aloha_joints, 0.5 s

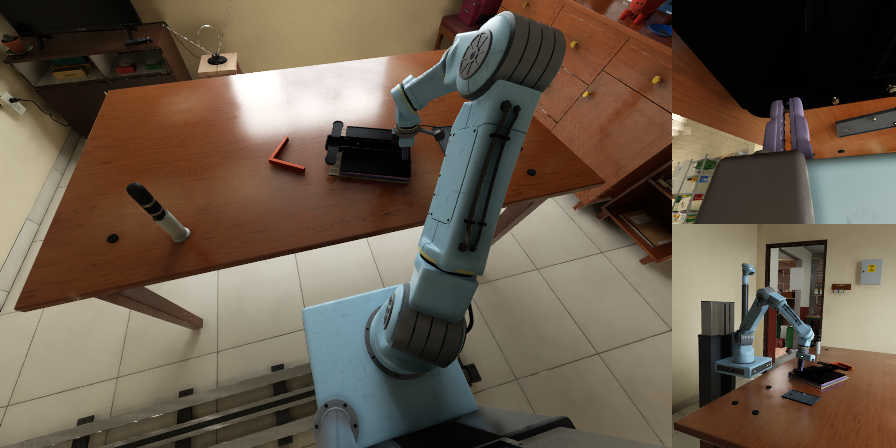R joints 33 40 23 98 -48 59 -78, 556 -196 62, -6 -17 -98, 94 -35 0, 6. Torso joints 408. Base. Camera 7 168 622, 52 -13 -84, -24 -97 0
[0.578, 0.695, 0.394, 1.708, -0.840, 1.022, -1.364, 0.08, 0.408, 0.000, 0.000, 0.000]

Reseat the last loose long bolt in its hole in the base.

[0.597, 0.693, 0.418, 1.731, -0.868, 0.987, -1.472, 0.00, 0.408, 0.000, 0.000, 0.000]
